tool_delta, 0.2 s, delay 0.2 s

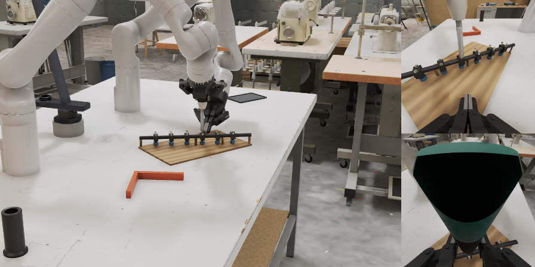R 11 399 1597, 5 64 76, 100 0 -6, 30. L 28 537 1701, -24 58 -78, -95 1 30, 0. Camera 1326, 0 31 95, 100 -1 0

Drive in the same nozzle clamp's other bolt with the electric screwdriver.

R497499502500499500470 L491502506500498499500
